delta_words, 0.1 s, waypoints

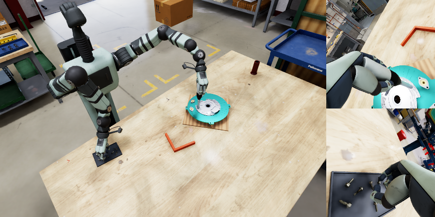R -382 959 585, -1 100 0, -27 0 -96, 4, tips 14 27 90, 15 52 92, 5 37 62, -8 34 55. L 158 788 880, -6 100 -5, -24 4 97, 26, tips 13 -19 104, 20 -59 105, 4 -58 105, -8 -36 47. Base. Camera 983, -5 72 69, 100 7 0

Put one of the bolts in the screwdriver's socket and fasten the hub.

R right 1 down 1 tipaway 0 open 1t500499500i500500500m500500499r500500500 L down 5 away 1 tipaway 0 close 14t503468487i498515495m501516493r500501501 B500500500
